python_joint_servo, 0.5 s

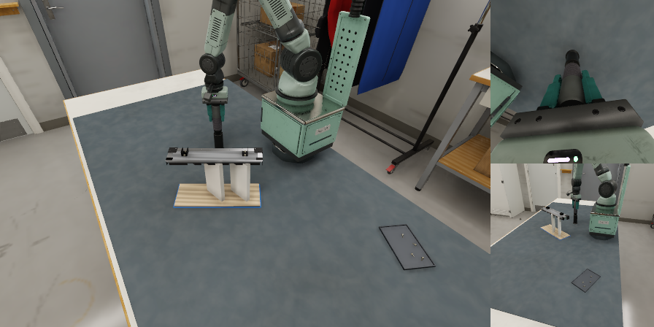R joints 13 27 -16 138 26 17 70, 281 -176 928, 0 0 -100, 84 -54 0, 37. Camera 703 676 1482, -42 -64 -65, -84 55 0
arm.servo_j([0.229, 0.468, -0.286, 2.417, 0.450, 0.300, 1.224])
arm.gripper.move(0.037)

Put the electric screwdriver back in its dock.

arm.servo_j([0.227, 0.467, -0.286, 2.419, 0.451, 0.299, 1.226])
arm.gripper.move(0.054)
